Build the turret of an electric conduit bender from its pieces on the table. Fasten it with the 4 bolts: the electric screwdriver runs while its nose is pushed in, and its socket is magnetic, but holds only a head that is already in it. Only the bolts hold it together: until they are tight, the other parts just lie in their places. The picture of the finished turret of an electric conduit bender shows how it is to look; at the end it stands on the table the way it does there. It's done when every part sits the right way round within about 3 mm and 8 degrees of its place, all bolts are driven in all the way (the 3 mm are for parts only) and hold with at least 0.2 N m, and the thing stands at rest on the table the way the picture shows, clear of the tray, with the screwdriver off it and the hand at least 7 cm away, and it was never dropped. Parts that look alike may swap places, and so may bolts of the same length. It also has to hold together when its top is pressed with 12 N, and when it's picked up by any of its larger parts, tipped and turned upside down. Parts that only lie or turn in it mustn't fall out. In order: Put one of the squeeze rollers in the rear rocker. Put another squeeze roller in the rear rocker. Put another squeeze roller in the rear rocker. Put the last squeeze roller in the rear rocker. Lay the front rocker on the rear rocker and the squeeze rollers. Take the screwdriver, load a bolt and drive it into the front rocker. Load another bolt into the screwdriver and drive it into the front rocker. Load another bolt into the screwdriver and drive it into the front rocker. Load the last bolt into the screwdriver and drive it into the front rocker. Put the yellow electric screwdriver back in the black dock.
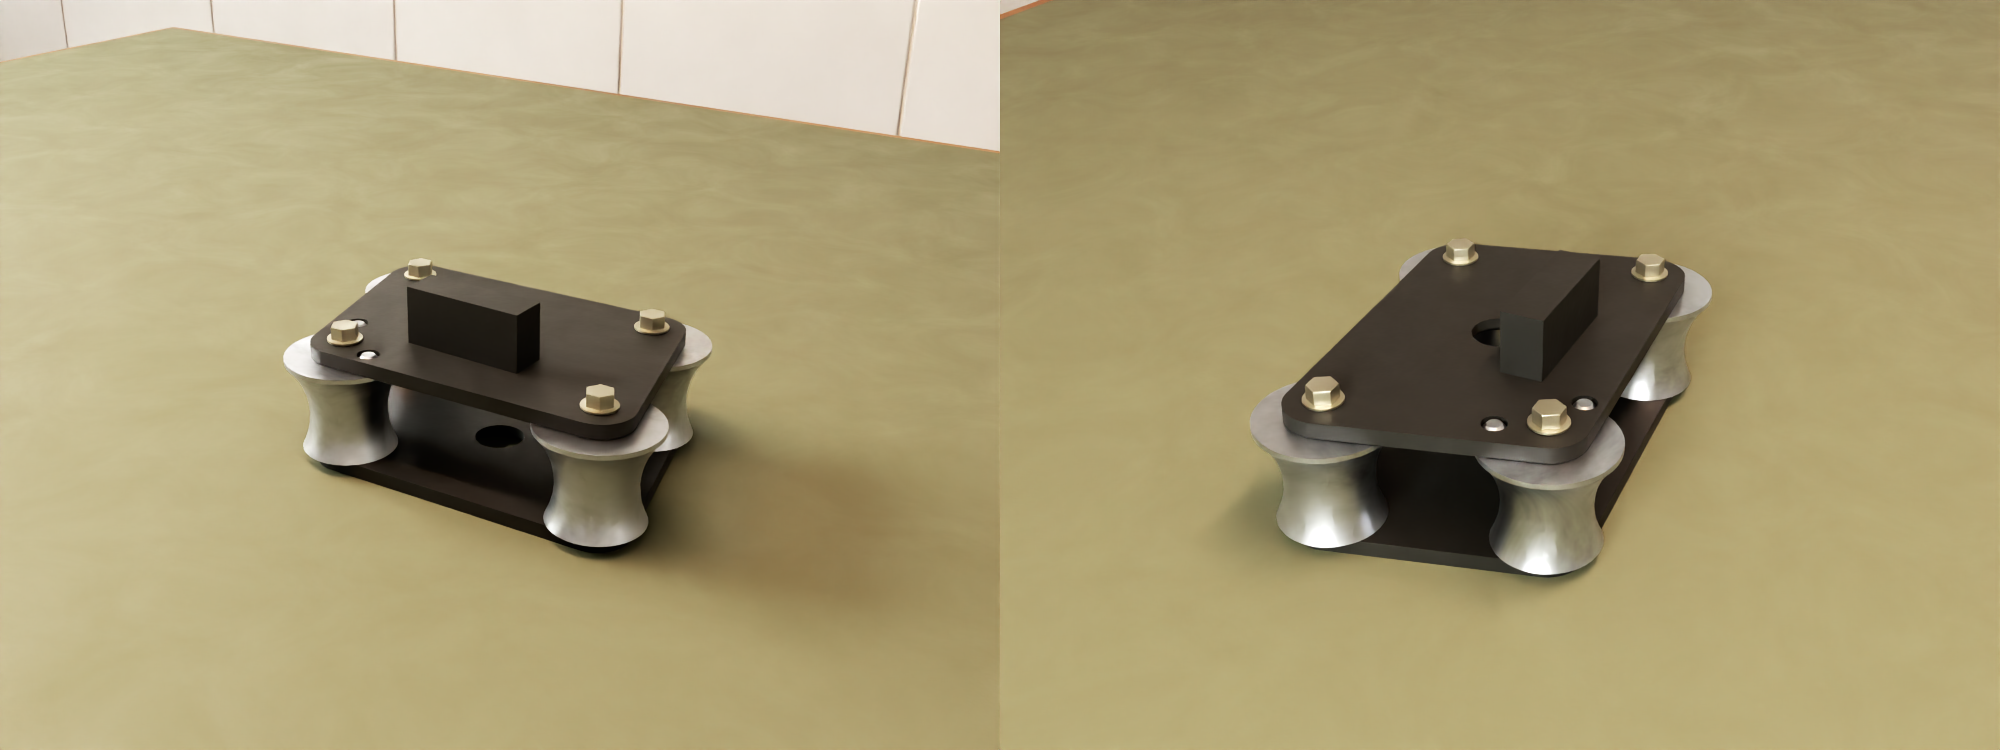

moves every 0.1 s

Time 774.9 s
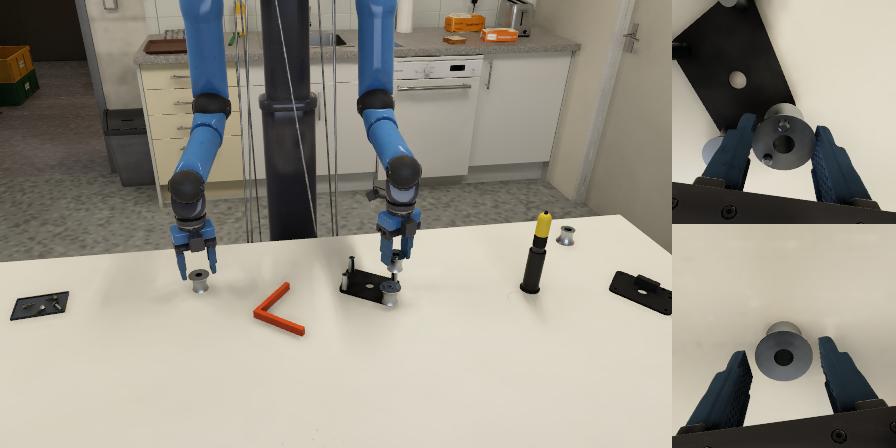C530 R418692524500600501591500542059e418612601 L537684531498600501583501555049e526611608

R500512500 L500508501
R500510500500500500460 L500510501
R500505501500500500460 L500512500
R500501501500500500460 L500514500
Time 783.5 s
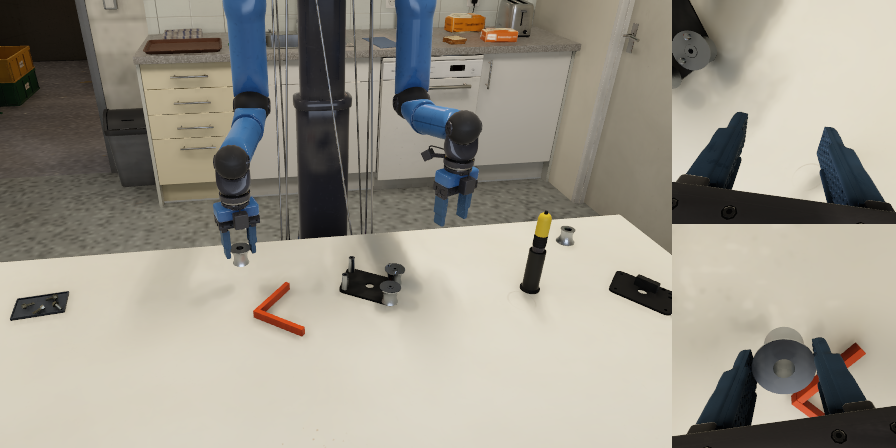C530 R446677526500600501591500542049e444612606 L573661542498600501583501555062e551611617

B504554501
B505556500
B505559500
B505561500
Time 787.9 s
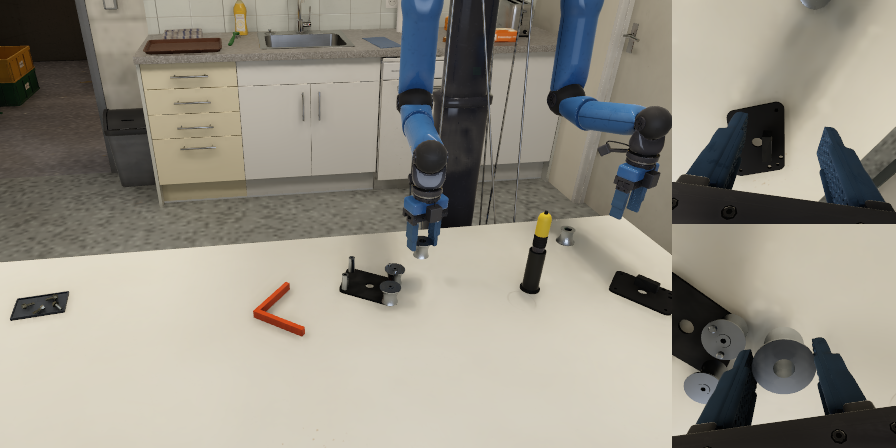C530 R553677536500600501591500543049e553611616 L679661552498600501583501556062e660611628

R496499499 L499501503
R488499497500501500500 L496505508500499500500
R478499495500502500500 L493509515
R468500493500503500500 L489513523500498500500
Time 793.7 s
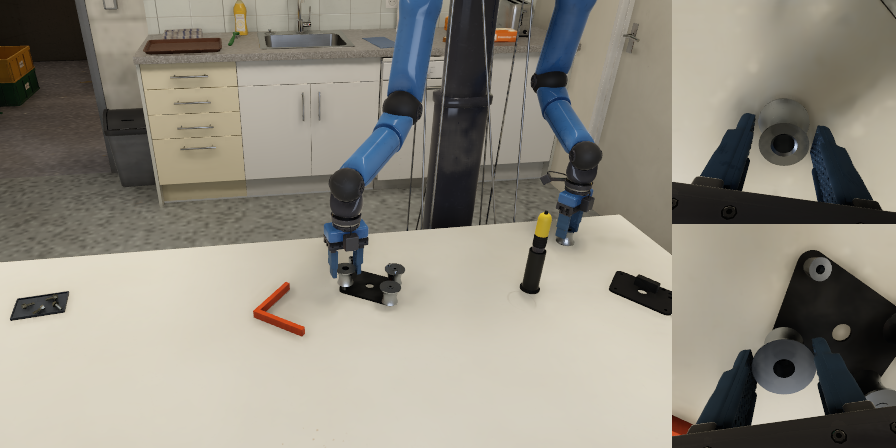C530 R507690524500600500595500531049e542609592 L662695585500600500576500564050e657607659

R500515500
R500508500
hold
L500500500500500500460
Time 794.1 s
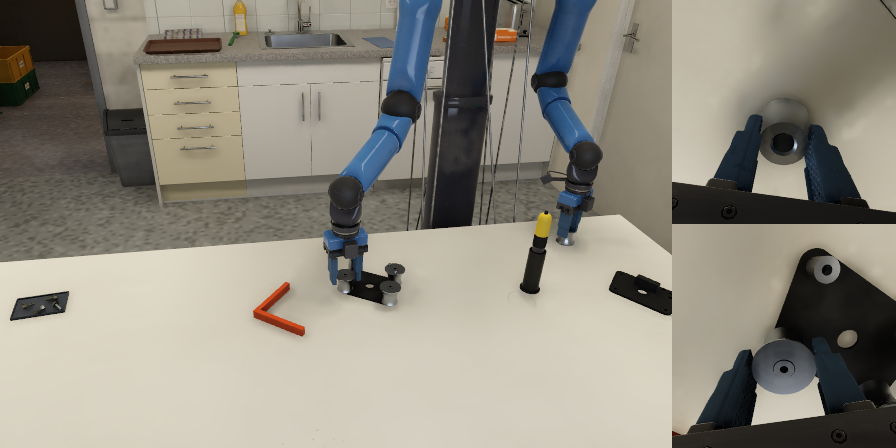C530 R506694523500600500595500531049e541608590 L662695585500600500576500564039e657607659

hold
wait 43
R500502501501500500514
R500502501501500500513 L500494500
L500485500
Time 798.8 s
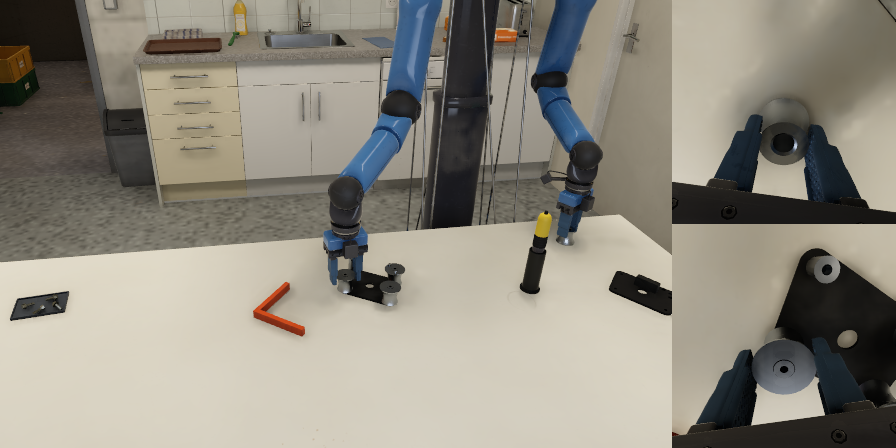C530 R506694523500600501595499531049e541608590 L662694585500600500576500564038e657607659

L499471499
L499461499
L495464498501503504500
L489474496502506510500
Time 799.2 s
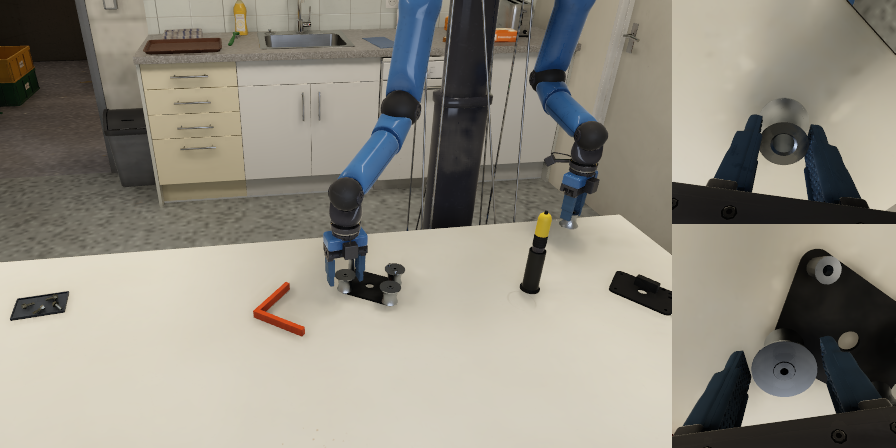C530 R506694524501600501595499531062e541608590 L661680585497600501578502563038e657606662

L486485493503507514500
L485493493504507515500
R500494500 L485495493503508515500
R500485500 L484495493501508515500
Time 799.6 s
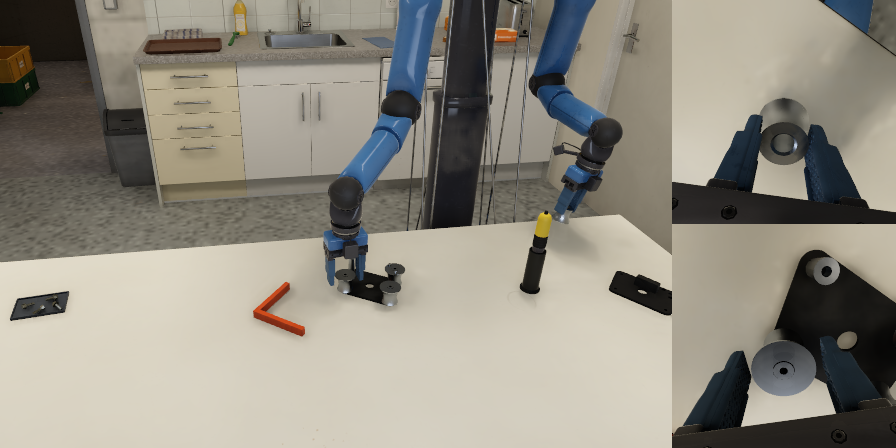C530 R507693524501600501595499531062e541608590 L655675582476597506582517554038e655608655

R503474501499500499500 L484495493501507516500
R507464503500501497510 L485494493500506516500
R518467507502501492500 L485494493499506516500
R531477510503501487500 L484494493499506517500
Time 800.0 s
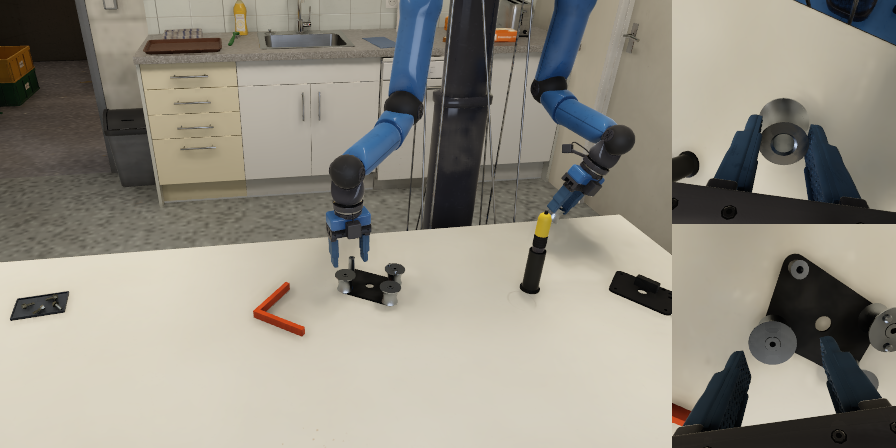C530 R511680525506600501595494530062e544609595 L648673579454588510581538546038e655610648

R538487512504501484500 L484494492498505517500
R539493512504501482500 L485494492498504516500
R539495512505501482500 L485493491497504516500
R539494513505501482500 L485493492496503517500
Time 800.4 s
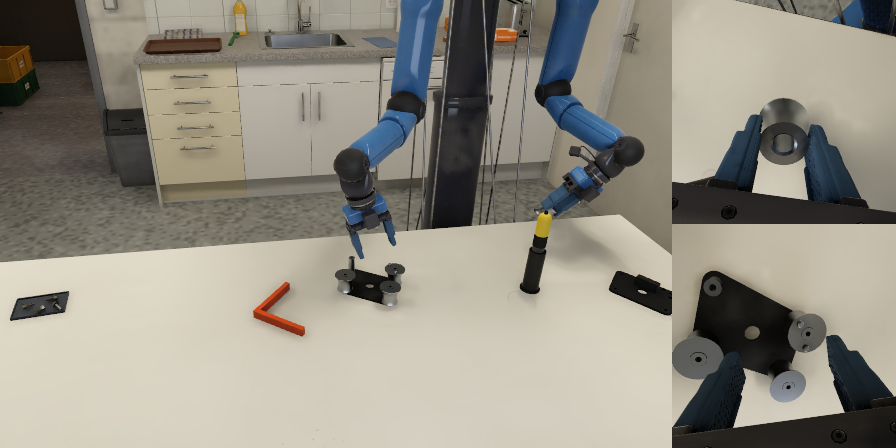C530 R528676531531595508591468527072e545610597 L641671575433574511571559538038e656611642

R539494513504501482500 L485493492495502517500
R539494513504501482500 L485493492494501517500
R539493512504501482500 L485493491494501516500
R539493512504501482500 L486493491494500516500
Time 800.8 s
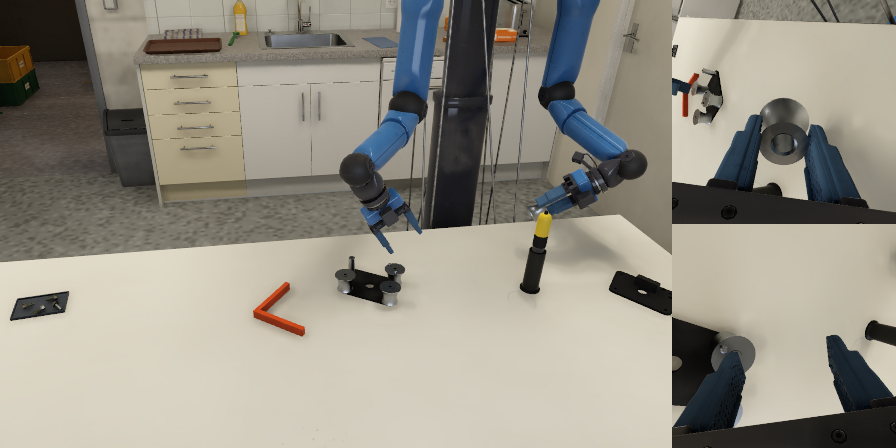C530 R545673536555583513579444523072e547611600 L634668571417555507554578530038e657611638

R538494512504501482500 L486492491493499516500
R538493512504502482500 L486492491492498515500
R538492512504502482500 L486493491492498515500
R538492512504501483500 L487492491491497515500
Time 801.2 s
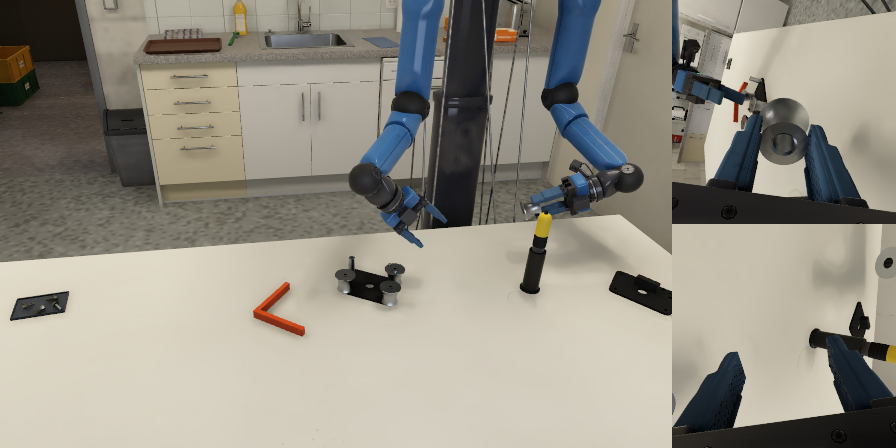C530 R562670542575564516562423517072e549611603 L627665566406534500533592521038e658612634

R537492512504501483500 L487492491491496514500
R536492512504501482500 L487493491491495514500
R535492512504501482500 L488493491491494514500
R535492512504501483500 L489493492492494513500
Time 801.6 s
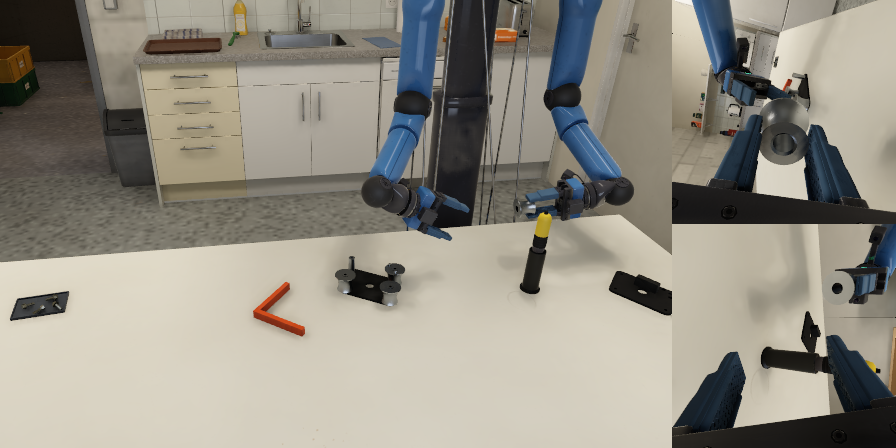C530 R578666547589541519540409511072e551611606 L621662562401512489511599509038e659612632

R536492512504502483500 L491494493493495510500
R537491512504502482500 L494496495495496507500
R535491511504501483500 L497497498
R533492510504501484500 L499498500499499501500
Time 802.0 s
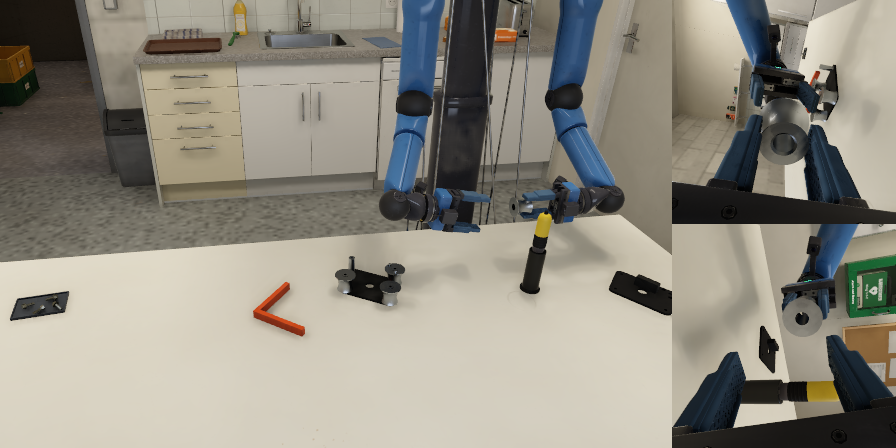C530 R594662553597516519515401504072e552611609 L618660559402501482501600501038e659612631

R526494509503501487500
R518496506502501491500
R510497503501501495500
hold
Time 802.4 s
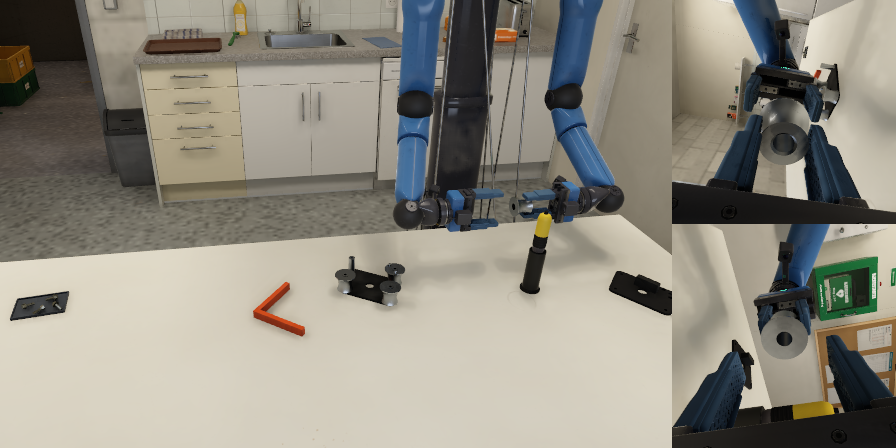C530 R603660556598501518500400500072e553611609 L618660559402501482500600501038e659612631

hold
hold
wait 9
R501500501500500499488
R505500501
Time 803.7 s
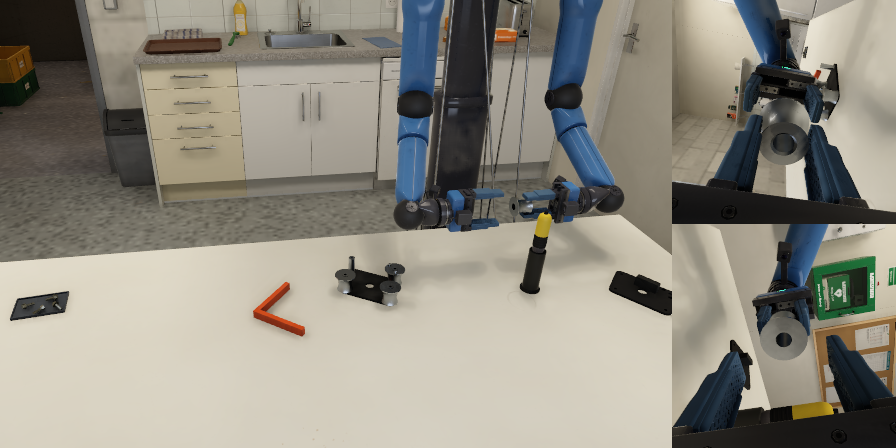C530 R604660556598500518500400500072e553611609 L618660559402501482501600501038e659612631

R511500502500499500500
R516500503
R518500503500499499500
R517500504
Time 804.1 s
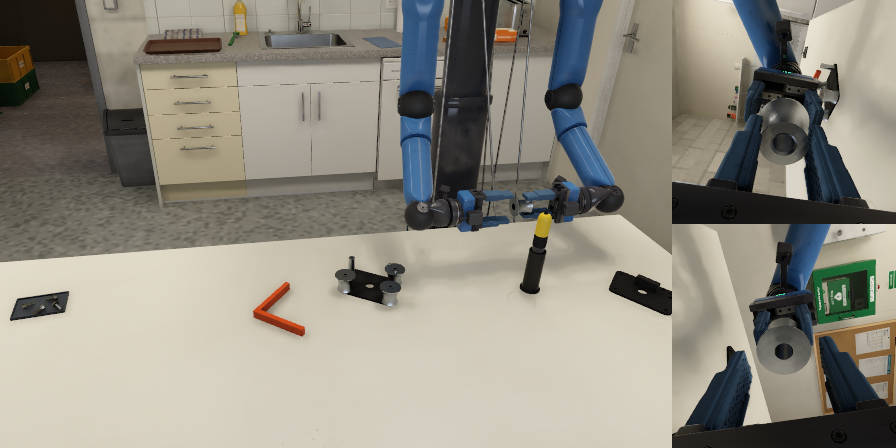C530 R611660557598499520499400500060e553611609 L618660559402501482501600501038e659612631

R515500503
R512499502
R510500502
R507500502
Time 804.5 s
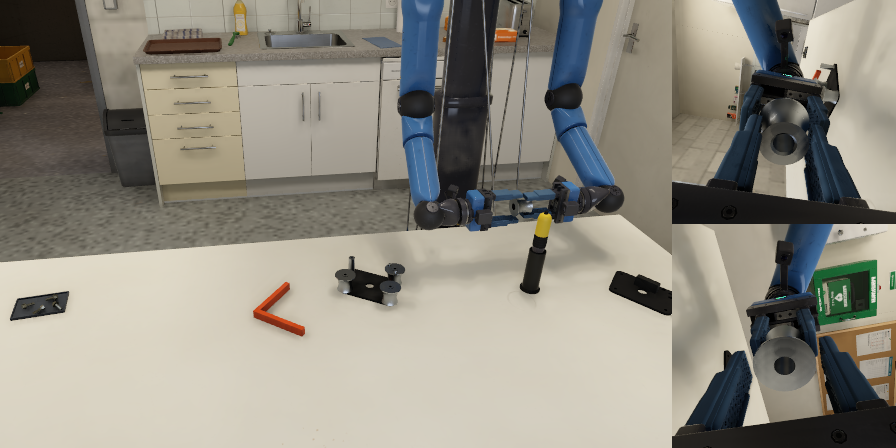C530 R616660558598499520499400500060e553612610 L618660559402501482501600501038e659612631

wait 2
R500500500500500500460
R500500500500500500460
R500499500500500500460
hold
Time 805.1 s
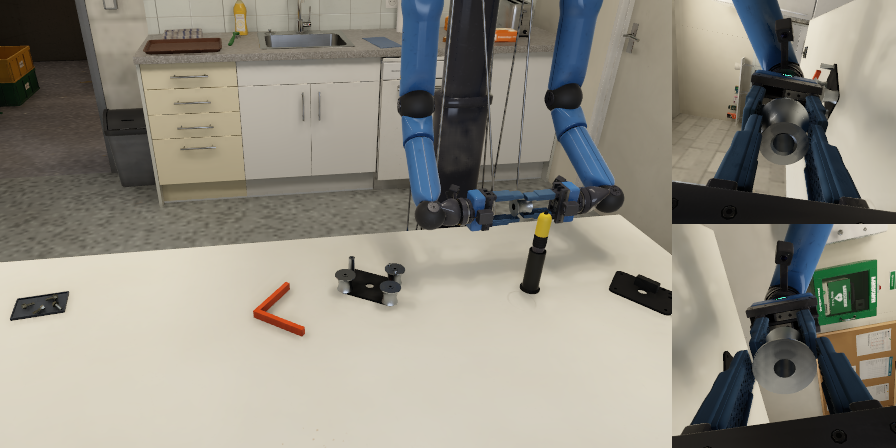C530 R616660558598499520499400500049e553612610 L618660559402501482501600501038e659612631

R500500500500500500460
R500500500500500500490 L500500500
R500500500500500500490
R500500501500500500490
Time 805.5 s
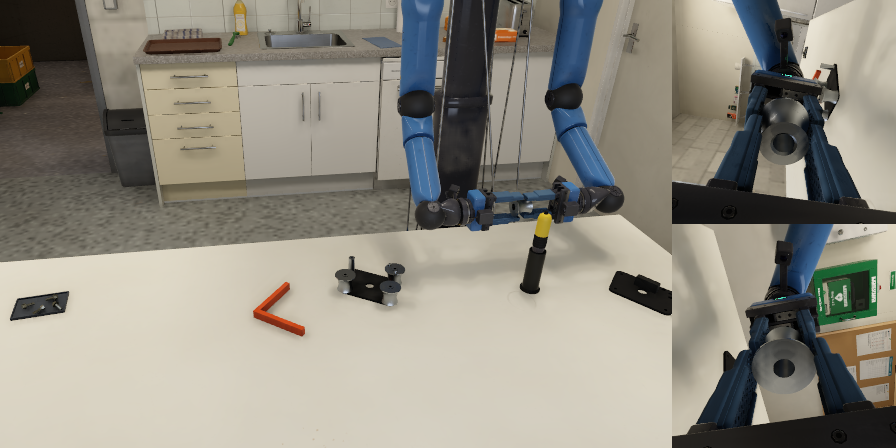C530 R616660558598499520499400500049e553612610 L618660559402501482500600501038e659612631

hold
hold
R500499500 L500499500500500501500
hold
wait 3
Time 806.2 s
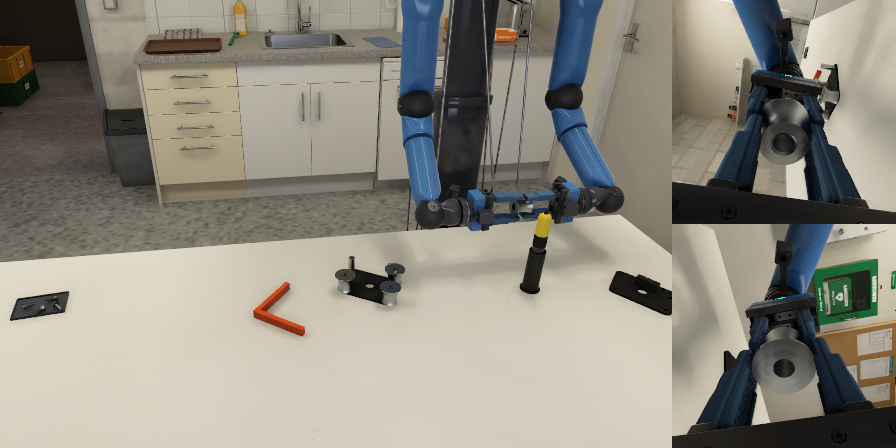C530 R616660558598499520499400500049e553612610 L618660559402500482500600501038e659612631

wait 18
L500499500500500500523
hold
hold
hold
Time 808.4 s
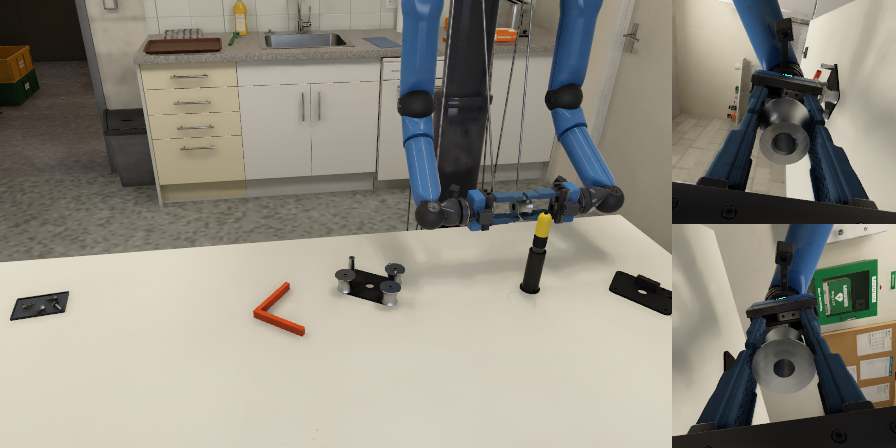C530 R616660558598499520499400500049e553612610 L618660559402500482500600501054e659612631

L500500501
hold
hold
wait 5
L502500500
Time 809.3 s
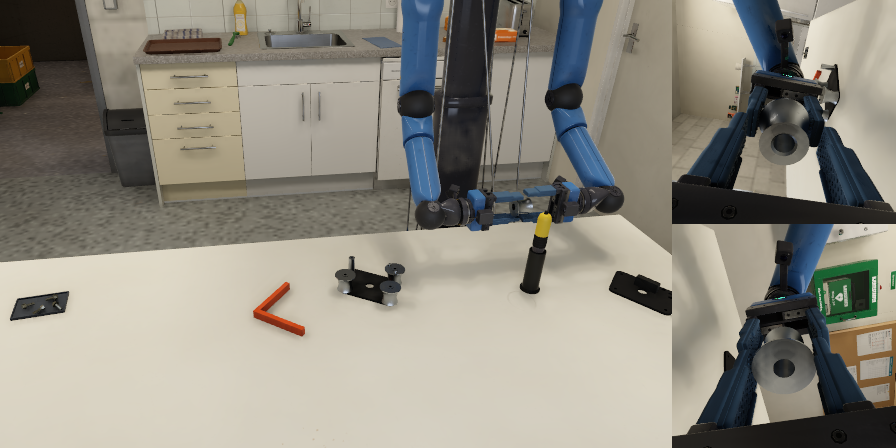C530 R616660558598499520499400500049e553612610 L618660559402500482500600501061e659612631

L510500501
R498499500 L520500502
R490500498 L531501501501499497500
R480501497500500502500 L537504499503498493483
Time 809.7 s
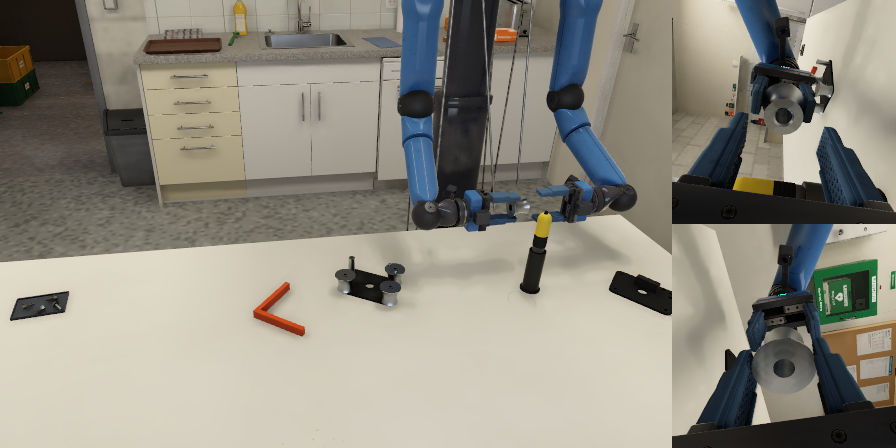C530 R613660558598500520500400500049e553612609 L629661560402504481503600502061e660612630

R470503495499499507500 L534507493505497489500
R464505495497499512500 L527509488507496485500
R461506496496499515500 L523509486508496484500
R462507497496499516500 L522509485507496484500
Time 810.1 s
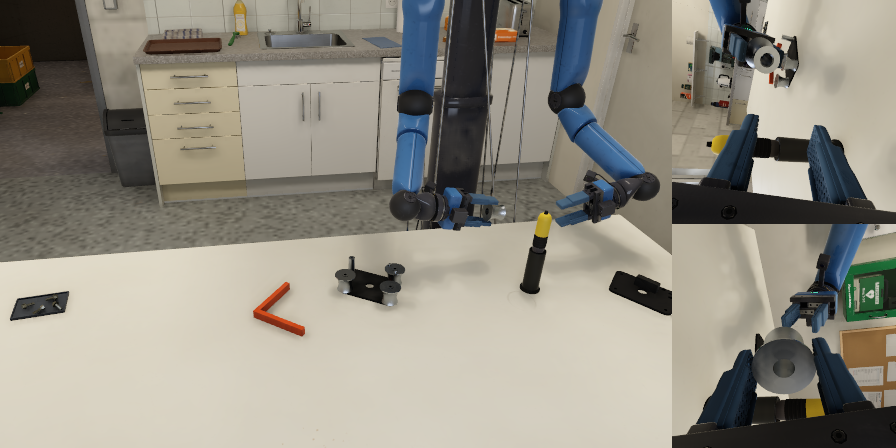C530 R597663555596519520519402505049e553612611 L641665555406527477524596514044e661612629

R462508496496499517500 L521509485507495484500
R462509495496498518500 L521509486507495484500
R462509495496498518500 L522509487507495484500
R462508495496499518500 L522509486507495484500
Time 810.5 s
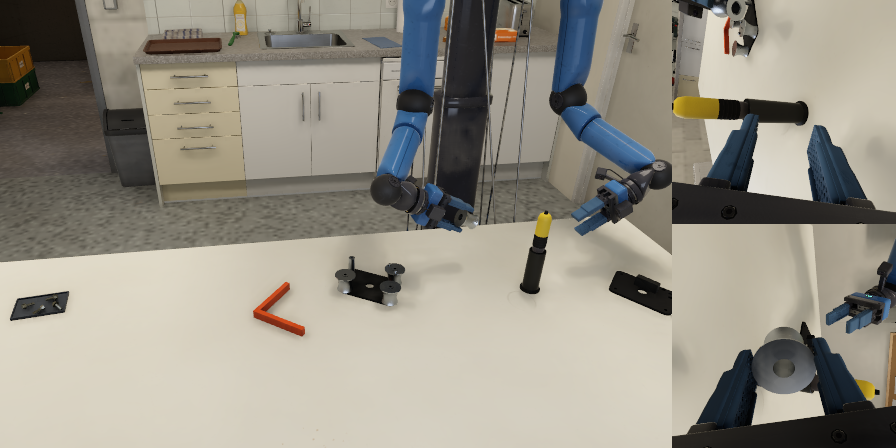C530 R580667553587546520544411512049e553612612 L651669549418551475545585527044e661611628

R461507495496499518500 L521508486508495484500
R461508495495498518500 L522508487508495484500
R461508495495498518500 L523508487507496484500
R460507495496499518500 L523508487507496484500
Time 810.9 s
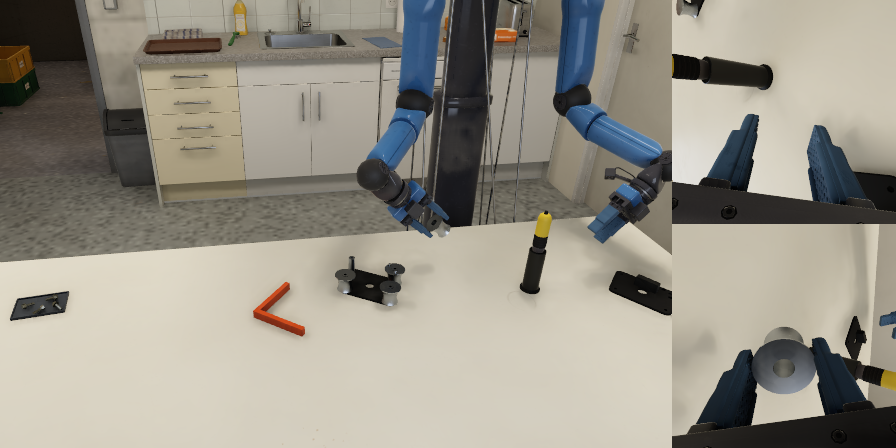C530 R562671550571569517566428519049e553612612 L662673543435572477562568540044e663611625

R460506495496499518500 L523508487507495484500
R460506495496499518500 L523507487507495484500
R459506494496499518500 L523507488507495484500
R458506494495499518500 L523507488507495484500
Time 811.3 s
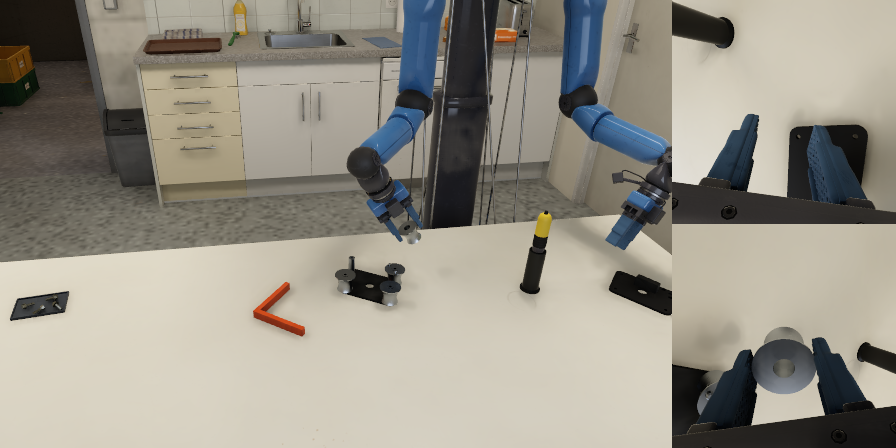C530 R545674547549586512583449524049e552612611 L672676538456588482572546552044e665611619

R458506493495499518500 L523507488507495484500
R459506494496498518500 L523506487507496484500
R458505494496498519500 L523506488507496485500
R459504494496499519500 L523506489507495485500
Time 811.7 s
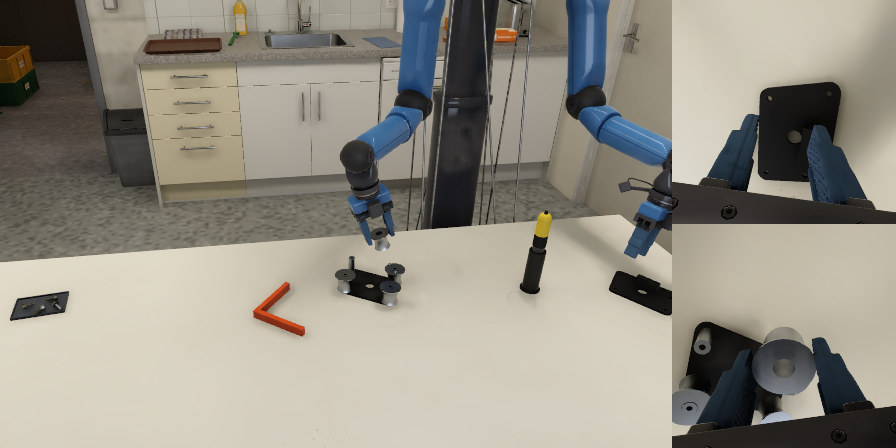C530 R526677544524597507593475529049e552612610 L683679532479597491576522561044e667609612

R461504494496499518500 L523506489507495484500
R463503494496499516500 L522504490506496486500
R471502496496499512500 L516502492505497489500
R481501498497499509500 L511501495503498492500
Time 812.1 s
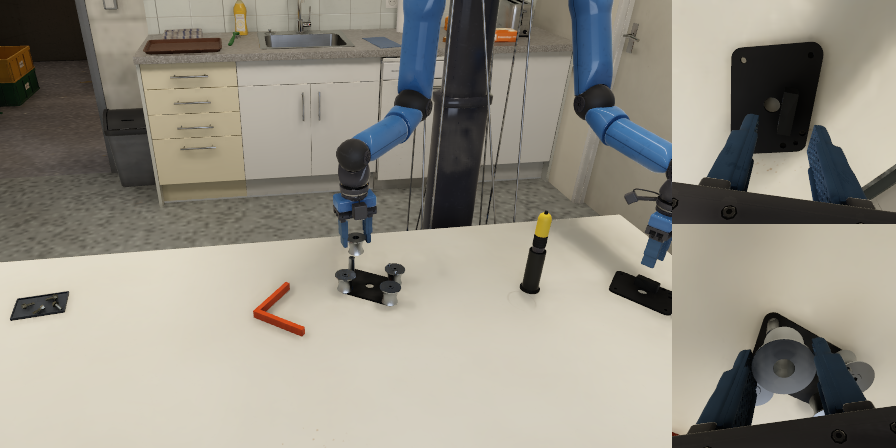C530 R512679542503600501595497531049e551611610 L691681528498600499575502566044e668607603

R490500499499500505500
L501500500
L500500500500500500500
hold
hold
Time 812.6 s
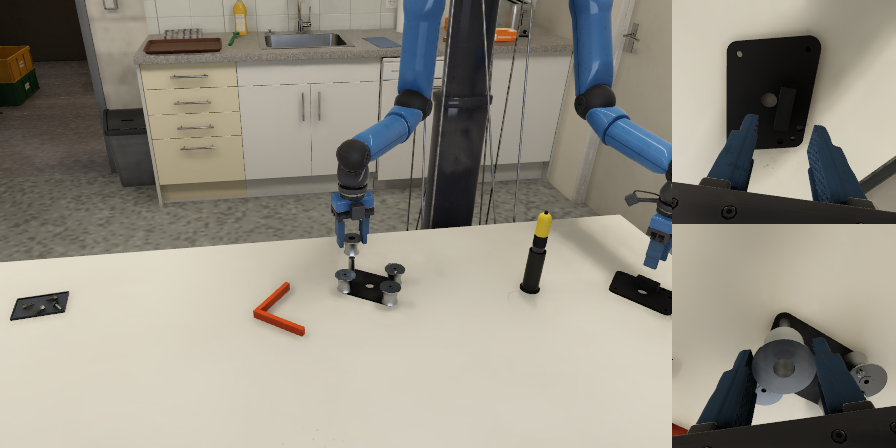C530 R510679542500600501595500530049e551612610 L692681528500600500575500567044e668606602

hold
hold
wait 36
R500500501 L500503501500500500483
R501503501 L500512501
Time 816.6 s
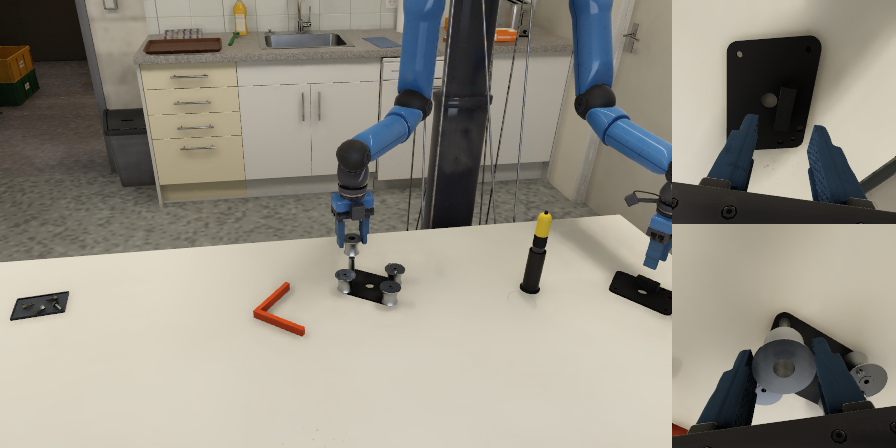C530 R510679542500600501595499531049e551612610 L692682528500600500575500567044e668606602

R501506501 L500520501
R500507501 L500523501
R500507501 L501523501
R501506500 L501520500500500500500
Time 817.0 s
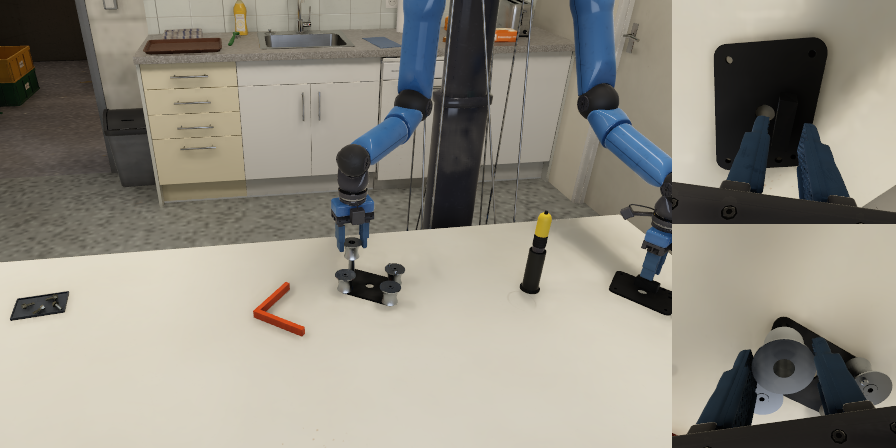C530 R511683542500600501595499530049e551612610 L692692528500600500575500567027e669605599

R501506500 L500517500
R500508501 L499515500
R500511501 L500511500500500500472
R500513501 L500505501
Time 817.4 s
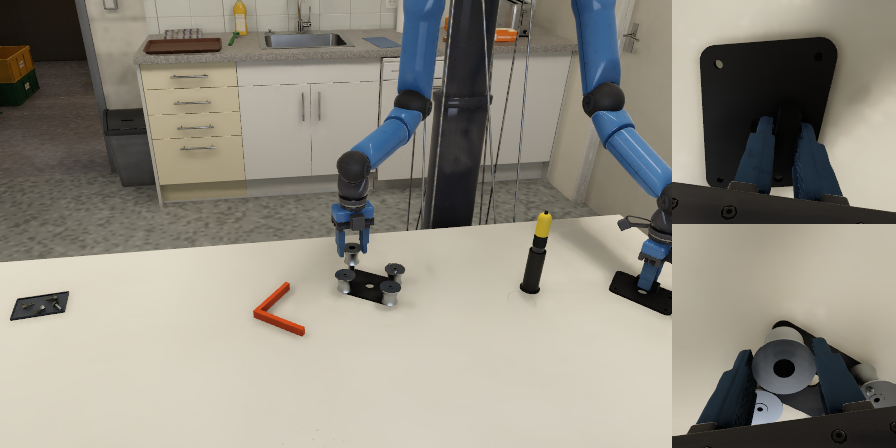C530 R511687542500600500595500531049e551611609 L692699528500600501575500567016e671603595

R500515501501500500500
R500517500
R500515500
R500507500
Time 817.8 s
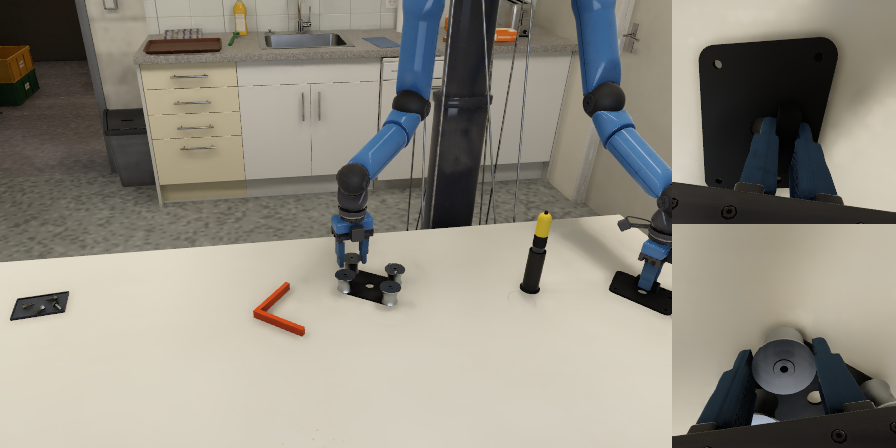C530 R511694542500600501595499530049e550611607 L692699528500600500574500567015e671603595

hold
hold
hold
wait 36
R500503501500500500514 L500500500
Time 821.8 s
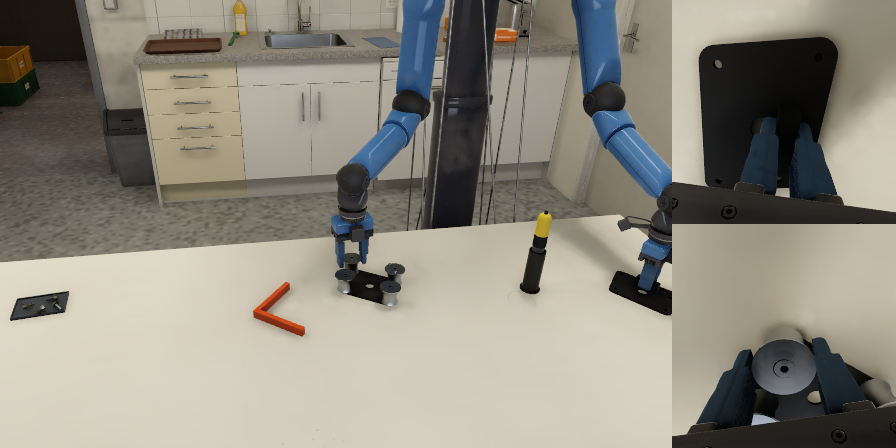C530 R511694542500600501595499530049e550611607 L692699528500600500574500567015e671603595

R500503501500500500513 L500494500
L500484500
L499470498
L498459499
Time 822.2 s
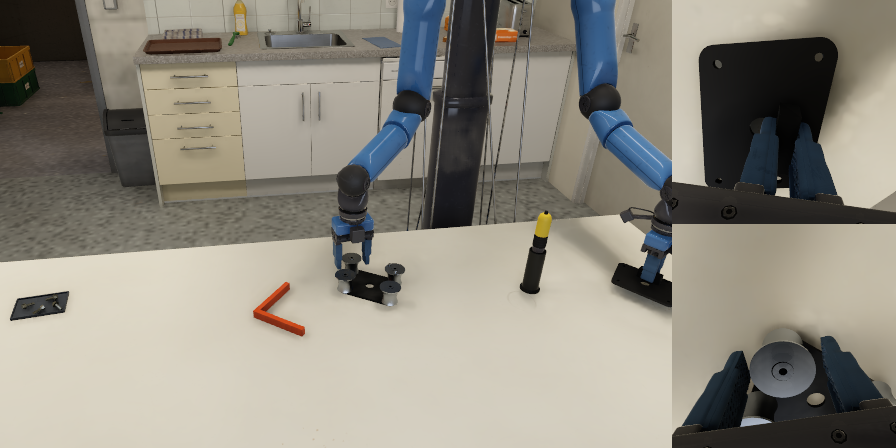C530 R511695542500600501595499530062e550611607 L692690528500600501575499567015e669605599

L497454501498500500500
L496453503496499500500
L495454506495499499500
R501498501 L493454507494500499500
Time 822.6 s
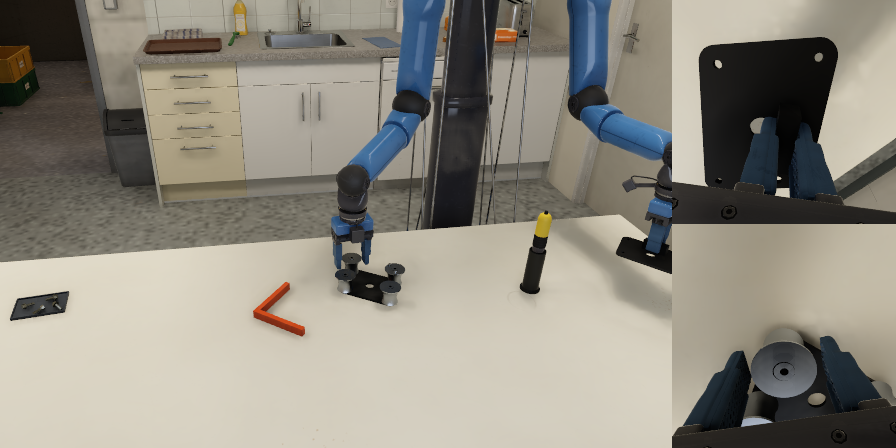C530 R511695542500600501595499530062e550611607 L690670530502600495574502567015e666608608

R500491501 L492454508493500499500
R500482500 L491454508492500499500
R500473501 L490454508492500499500
R500468501 L490455508492500499500
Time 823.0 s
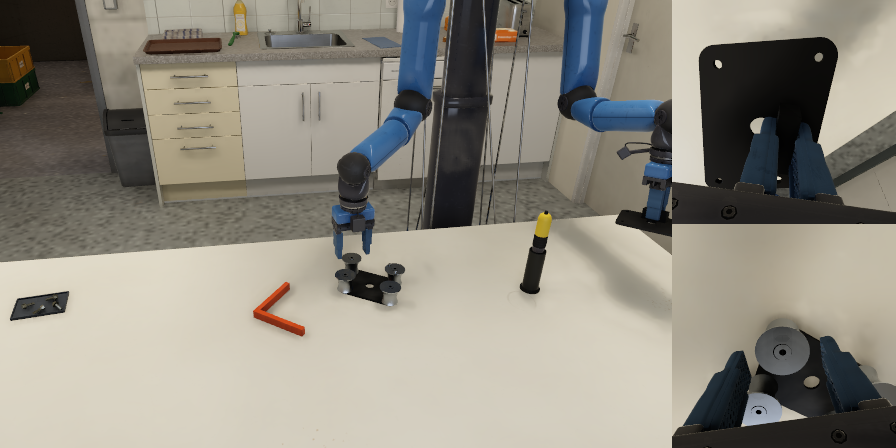C530 R511685542500600501595500530062e551611609 L686651533504599484575508566015e663610617

R499472501 L492458507493500500500
R500481501 L493462506494500500500
R500491500 L494471504495500499500
L496480502496500499500
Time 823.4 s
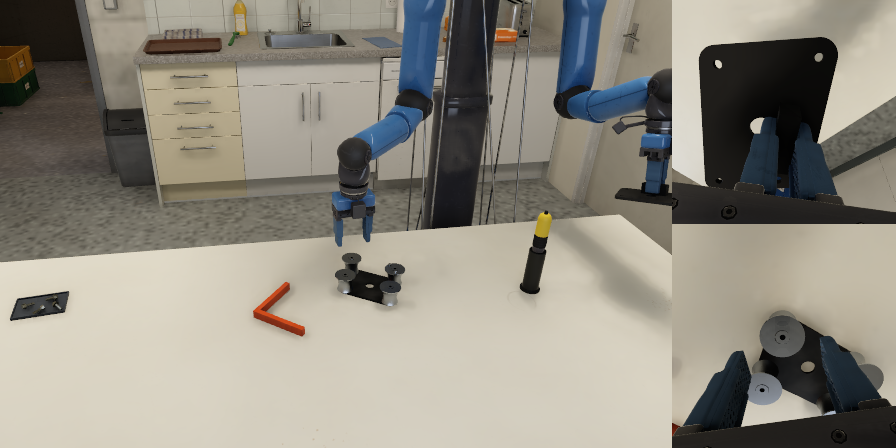C530 R511678542500600501595499530062e552612610 L683637536505597476575512565015e662611621

R499500500 L498488501
hold
hold
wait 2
L499497500499500501500 B500499500
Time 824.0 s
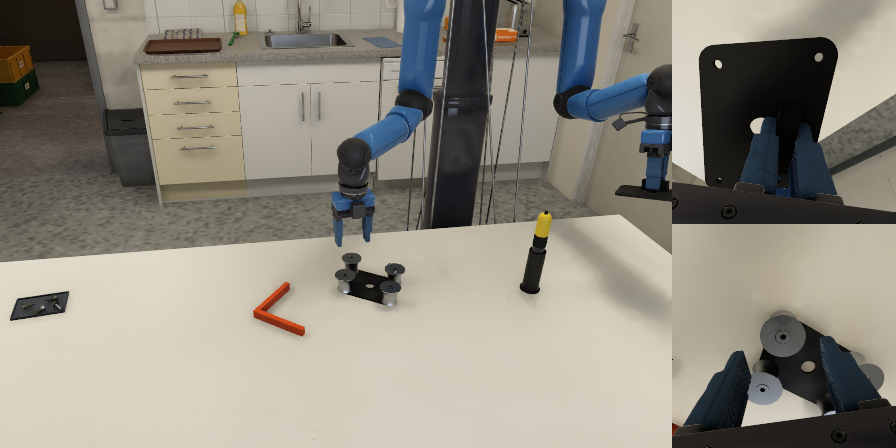C530 R511678542500600501595499531062e552612610 L683636536505597475575513565015e662611621

B500495500
B500490500
B500485500
B500480500
